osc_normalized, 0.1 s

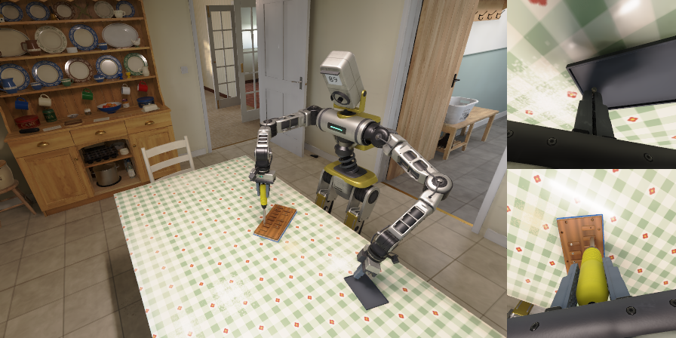R 538 -31 217, 1 1 -100, 61 -79 0, 32. L 406 434 25, 25 -28 -93, 74 68 -1, 2. Base. Camera 1137 885 936, -46 -76 -47, -84 54 -5

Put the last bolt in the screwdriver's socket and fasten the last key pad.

[-0.002, 0.001, -0.014, 0.000, 0.000, 0.000, 1.00, 0.004, -0.064, 0.038, 0.010, -0.044, -0.143, 1.00, 0.000, 0.000, 0.000]
